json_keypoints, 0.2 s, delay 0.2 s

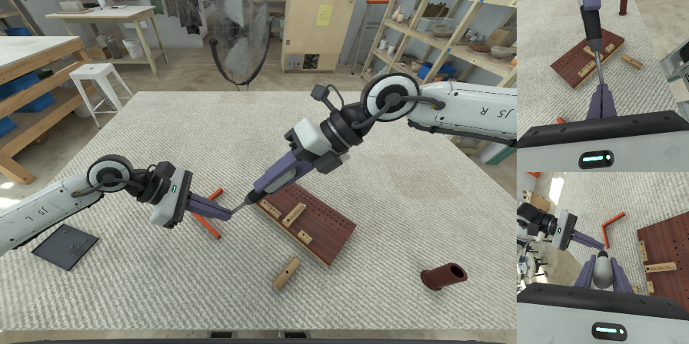R 396 -19 230, -4 64 -77, 33 -72 -62, 34. L 388 87 118, 5 -71 -70, -100 -7 0, 1. Base. Head 0 48. Camera 149 0 553, 67 0 -74, 0 -100 0
{"right": {"points": [400.6, -95.7, 322.3, 386.7, 0.7, 247.1, 404.5, -38.3, 213.6]}, "left": {"points": [382.2, 172.3, 202.3, 377.7, 86.5, 117.8, 399.1, 88.0, 117.9]}, "base": [0.0, 0.0, 0.000], "head": [0.000, 0.837]}

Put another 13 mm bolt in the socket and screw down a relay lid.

{"right": {"points": [400.5, -95.6, 322.7, 392.1, -11.3, 237.1, 398.8, -25.9, 224.5]}, "left": {"points": [382.2, 172.5, 202.1, 370.2, 86.0, 117.8, 406.7, 88.5, 117.9]}}
